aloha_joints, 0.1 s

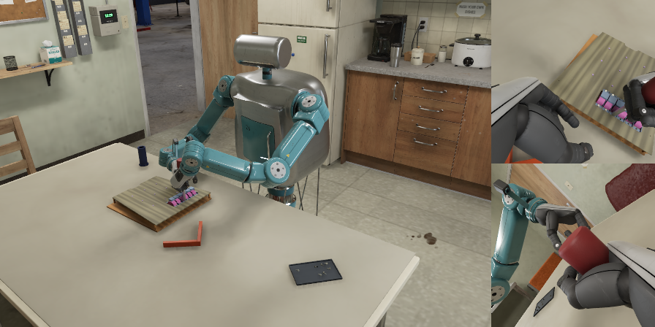R joints 26 31 -30 97 115 -54 12, 424 -38 165, -49 87 -4, 87 49 -7, 0, tips 35 66 101, 21 39 66, 6 39 65. L joints 65 12 -37 75 70 -99 34, 510 35 179, -66 -34 -68, -74 44 50, 14, tips 15 -26 124, 15 -68 125, 7 -44 74. Torso joints 268. Base. Camera 1231 1204 899, -58 -69 -43, -75 66 -3
[1.127, 0.218, -0.639, 1.309, 1.219, -1.720, 0.598, 0.15, 0.015, -0.026, 0.124, 0.015, -0.068, 0.125, 0.007, -0.044, 0.074, 0.449, 0.533, -0.516, 1.693, 2.007, -0.949, 0.216, 0.00, 0.035, 0.066, 0.101, 0.021, 0.039, 0.066, 0.006, 0.039, 0.065, 0.268, 0.000, 0.000, 0.000]

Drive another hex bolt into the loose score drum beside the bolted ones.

[1.128, 0.217, -0.639, 1.307, 1.219, -1.720, 0.597, 0.15, 0.015, -0.027, 0.124, 0.015, -0.068, 0.125, 0.006, -0.044, 0.074, 0.443, 0.525, -0.514, 1.680, 2.017, -0.956, 0.208, 0.00, 0.034, 0.067, 0.100, 0.022, 0.047, 0.057, 0.006, 0.047, 0.057, 0.268, 0.000, 0.000, 0.000]
